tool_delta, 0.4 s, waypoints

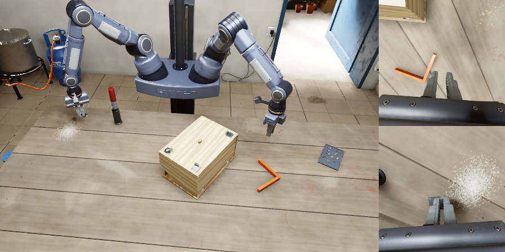R -568 946 1137, -1 100 -1, -88 -1 -47, 7. L 369 850 902, 0 100 0, 62 0 78, 16. Base. Camera 1033, 1 67 74, 100 -1 0

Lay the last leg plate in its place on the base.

R551442375500500490493 L500500500 B500500500
